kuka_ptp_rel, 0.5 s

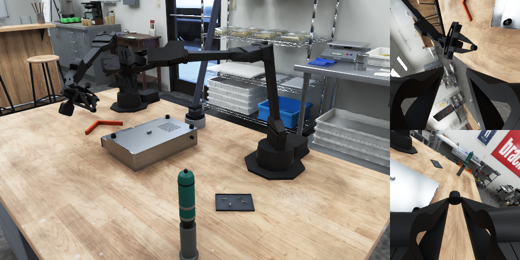R joints 28 23 90 82 52 42, 477 -69 201, 10 94 -34, 84 10 54, 19. L joints 37 11 78 50 44 12, 449 46 326, 27 -86 -43, 20 49 -85, 35. Camera 943 953 587, -64 -65 -41, -71 71 -2

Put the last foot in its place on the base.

R: PTP_REL {A1 4.52, A2 1.30, A3 -4.00, A4 22.60, A5 4.76, A6 10.52}
R: GRIP(15.9)
L: PTP_REL {A1 0.00, A2 0.08, A3 -0.20, A4 0.08, A5 -0.02, A6 0.12}
